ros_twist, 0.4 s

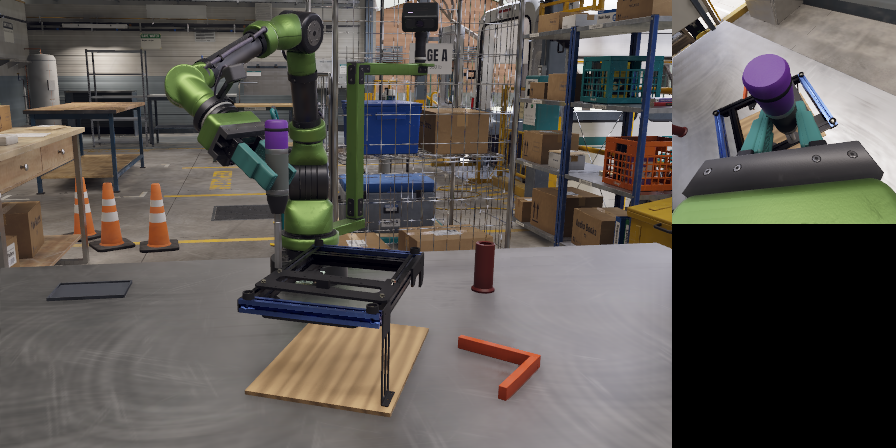R 238 -364 290, 82 4 -57, 5 -100 -1, 34. Camera 859 -1052 431, -58 78 -22, 80 60 0

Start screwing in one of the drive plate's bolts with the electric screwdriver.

twist: {linear: {x: 0.002, y: -0.011, z: 0.004}, angular: {x: 0.00, y: 0.00, z: 0.00}}
gripper: {position: 0.000}
